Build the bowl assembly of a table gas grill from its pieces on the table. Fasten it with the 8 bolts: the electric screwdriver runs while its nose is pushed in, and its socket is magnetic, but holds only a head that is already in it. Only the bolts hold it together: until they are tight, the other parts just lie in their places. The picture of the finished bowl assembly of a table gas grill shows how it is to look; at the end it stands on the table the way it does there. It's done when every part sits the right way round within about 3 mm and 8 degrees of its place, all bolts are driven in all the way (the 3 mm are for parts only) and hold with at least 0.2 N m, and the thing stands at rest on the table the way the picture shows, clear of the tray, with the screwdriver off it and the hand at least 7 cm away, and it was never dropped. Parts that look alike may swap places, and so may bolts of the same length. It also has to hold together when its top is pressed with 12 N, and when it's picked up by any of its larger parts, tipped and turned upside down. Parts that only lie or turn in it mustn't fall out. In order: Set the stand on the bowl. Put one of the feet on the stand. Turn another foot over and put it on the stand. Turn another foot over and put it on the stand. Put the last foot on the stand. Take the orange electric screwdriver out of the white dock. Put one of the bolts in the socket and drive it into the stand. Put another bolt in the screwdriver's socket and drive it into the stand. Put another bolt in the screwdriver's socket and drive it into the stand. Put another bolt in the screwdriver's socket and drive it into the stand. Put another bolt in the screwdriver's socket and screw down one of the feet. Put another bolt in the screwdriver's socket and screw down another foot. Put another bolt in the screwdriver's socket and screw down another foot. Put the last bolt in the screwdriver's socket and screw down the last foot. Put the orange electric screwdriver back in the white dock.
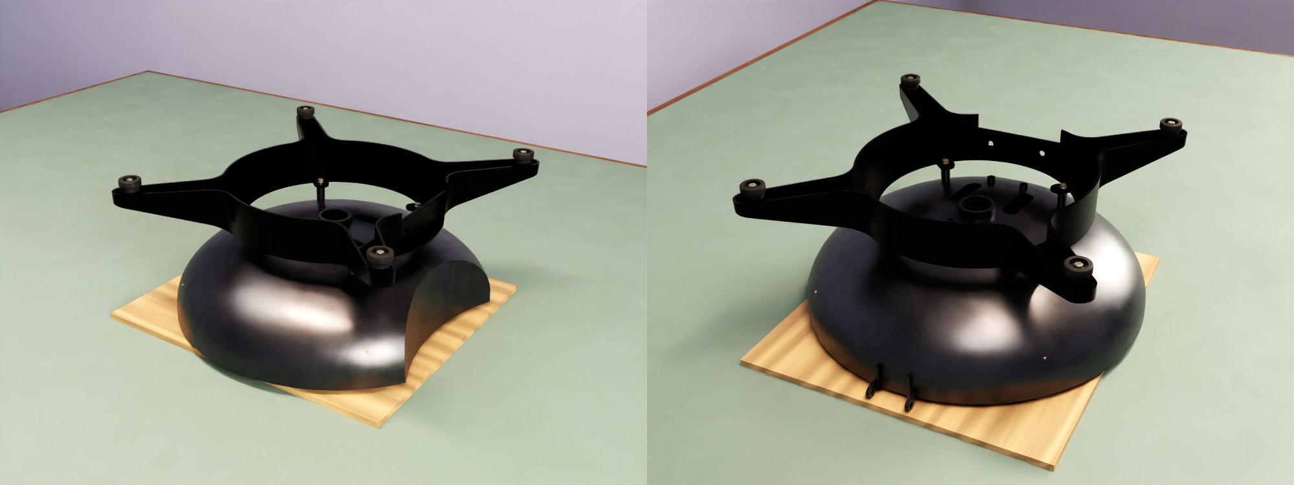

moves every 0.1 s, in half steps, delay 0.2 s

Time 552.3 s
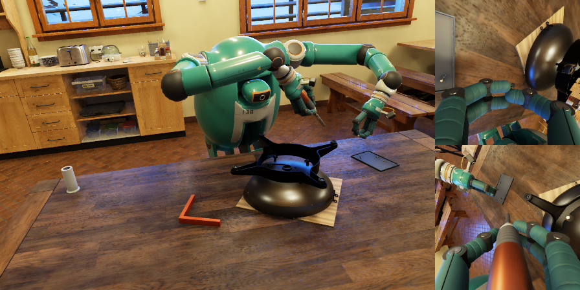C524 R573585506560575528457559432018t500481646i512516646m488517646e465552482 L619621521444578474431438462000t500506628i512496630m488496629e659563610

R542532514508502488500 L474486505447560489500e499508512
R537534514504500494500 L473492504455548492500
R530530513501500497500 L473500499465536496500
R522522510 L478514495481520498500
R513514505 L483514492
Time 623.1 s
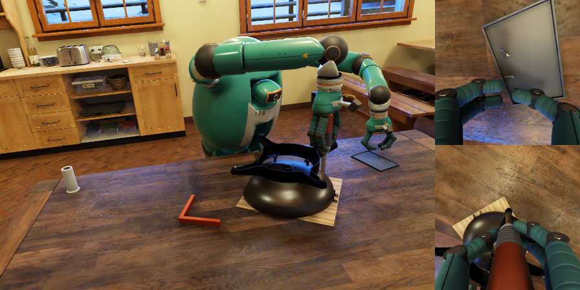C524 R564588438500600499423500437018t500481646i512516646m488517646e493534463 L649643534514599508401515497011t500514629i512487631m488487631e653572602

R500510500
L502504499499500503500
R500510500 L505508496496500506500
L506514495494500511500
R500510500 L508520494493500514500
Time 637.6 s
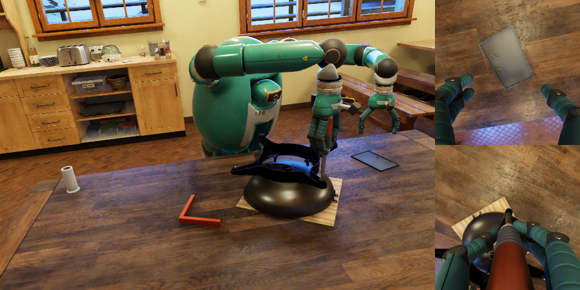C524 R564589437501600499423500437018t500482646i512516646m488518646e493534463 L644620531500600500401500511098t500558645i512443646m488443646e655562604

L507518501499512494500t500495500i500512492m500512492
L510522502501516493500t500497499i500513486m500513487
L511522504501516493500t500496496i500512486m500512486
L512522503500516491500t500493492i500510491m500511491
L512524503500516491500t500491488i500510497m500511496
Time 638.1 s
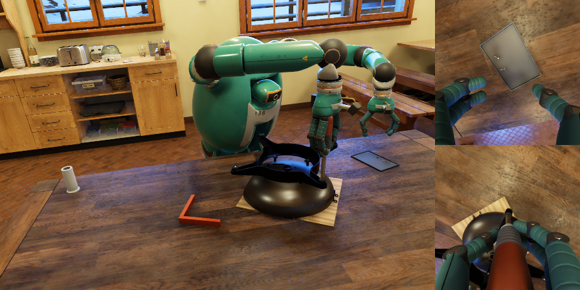C524 R564589437501600499423500437018t500482646i512516646m488518646e493534463 L646625531505600501402504522062t500545645i512465636m488465637e655564605

L510526502501516493500t500489488i500511499m500510499
L510526502503516492500t500491492i500512500m500512500
L510530502503516492500t500493496i500512500m500512500
L510534502501516493500t500495499i500505500m500505500
L508540503501512493500t500495500i500505500m500505500
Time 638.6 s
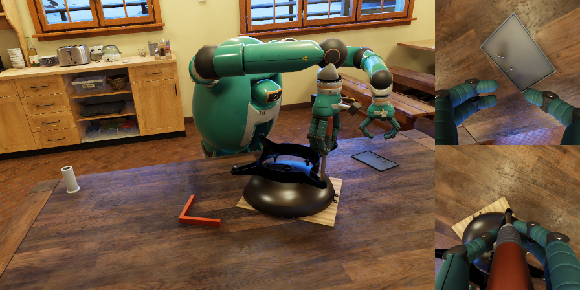C524 R564589437501600499423500437018t500482646i512516646m488518646e493534463 L649631532512599501407511536032t500530630i512481631m488481631e655565605

L505546502500508496500t500492500i500502500
L504542498t500490500i500501500m500501500
L504530498t500493498i500505498m500505498
L502516499t500488494i500510495m500510495
L500508500t500484489i500515491m500515491
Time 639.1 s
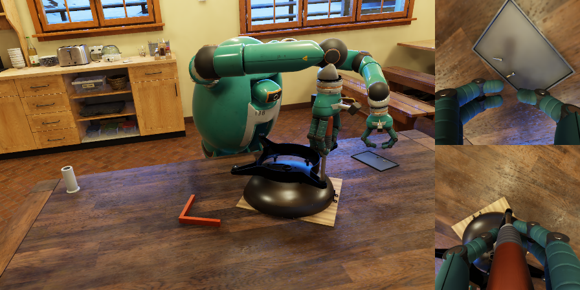C524 R564589437501600499423500437018t500482646i512516646m488518646e493534463 L651642533516599500411515543015t500519630i512487631m488487631e654570605

Lt500486492i500511493m500511493
Lt500504505i500492504m500492504
hold
hold
hold
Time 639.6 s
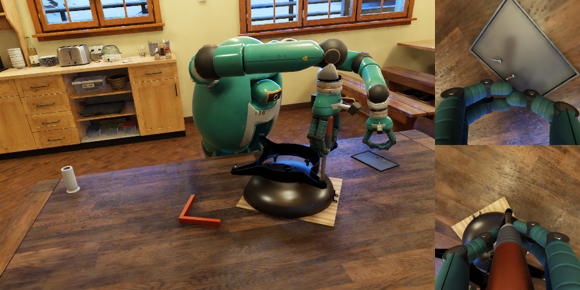C524 R564589437501600499423500437018t500482646i512516646m488518646e493534463 L651643533516599500411515543000t500509625i512495627m488494627e654571605

Lt500501501
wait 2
L501502497501500502500
L503506497502500504500
L501512493502500508500
L502518490500500513500
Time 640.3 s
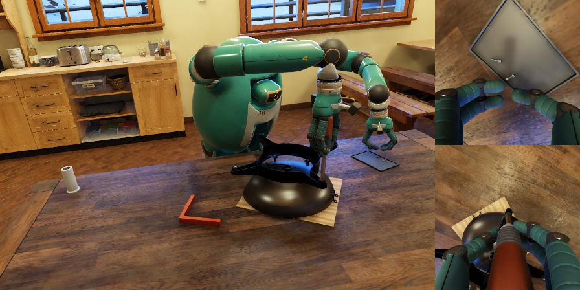C524 R564589437501600499423500437018t500482646i512516646m488518646e493534463 L651643533515599500411514543009t500514629i512488630m488488630e654571605

L504522489501500517500
L504522489500500515500
L502518490499500512500
L502512495500500509500
L501506497
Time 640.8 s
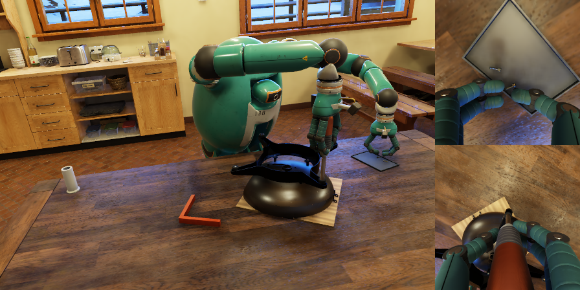C524 R564589437501600499423500437018t500482646i512516646m488518646e493534463 L651648531503600501410503543009t500514629i512488630m488488630e653574603

hold
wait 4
L500502500
L500504500
L500506500
L500508500
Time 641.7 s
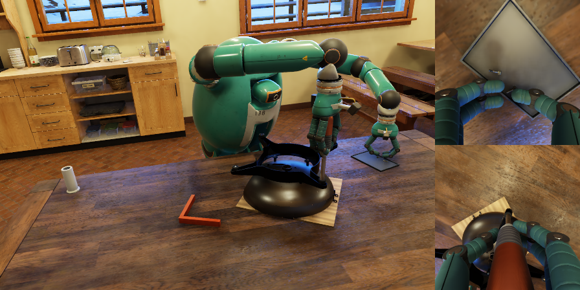C524 R564589437501600499423500437018t500482646i512516646m488518646e493534463 L651649530500600501410500543009t500514629i512488630m488488630e653575603

L502508499
hold
L502506499
L500500500
Lt500500501
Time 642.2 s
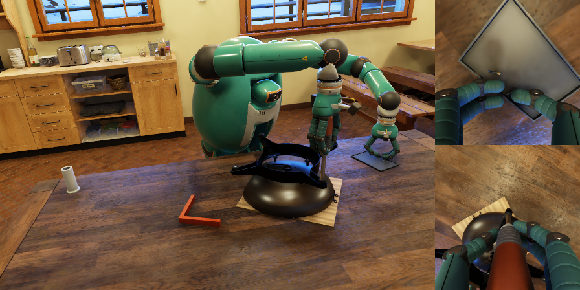C524 R564589437501600499423500437018t500482646i512516646m488518646e493534463 L651651530500600501410500543009t500514629i512488630m488488630e653575603

L501500497
hold
hold
hold
hold
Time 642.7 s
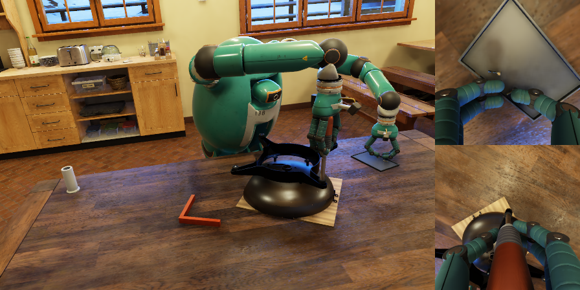C524 R564589437501600499423500437018t500482646i512516646m488518646e493534463 L651650530500600501410500543008t500513629i512488630m488488630e653575603

L500502496t500501501
L500504491
L502504490
L502504490
L502504490
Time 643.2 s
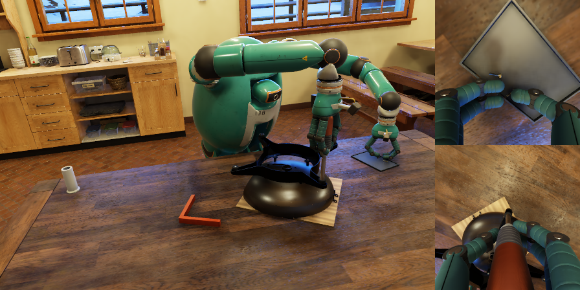C524 R564589437501600499423500437018t500482646i512516646m488518646e493534463 L651650529500600500410500543008t500513629i512488630m488488630e653576602

L500502491
L500502491
L501502488
hold
L501502497
